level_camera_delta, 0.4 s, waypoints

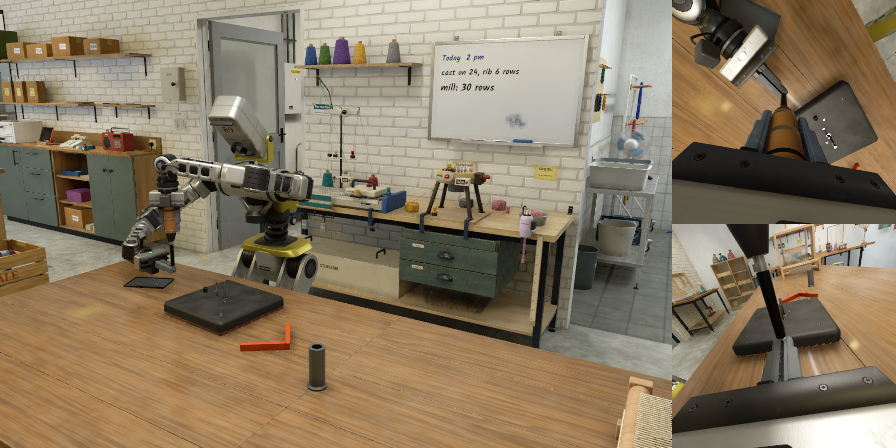R -546 570 1704, 83 15 -54, -55 -1 -84, 3. L -538 427 1701, 0 100 0, 100 0 2, 35. Base. Camera 666, 0 24 97, 100 0 0

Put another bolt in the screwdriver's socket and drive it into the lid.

R501496500499500499498 L500503500500500500490 B500500500
